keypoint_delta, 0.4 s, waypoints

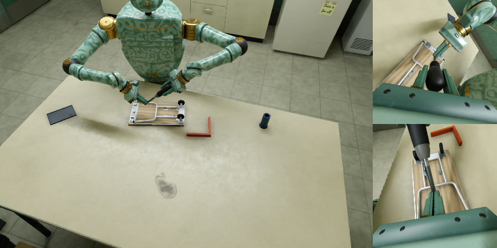R -224 999 1014, 67 74 -2, -4 0 -100, 2. L -112 905 1008, -74 67 3, -30 -37 88, 34. Base. Camera 1854, 0 76 65, 100 -1 0

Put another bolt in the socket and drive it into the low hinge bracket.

R500501500499499496499499505 L514484497503503491497495508
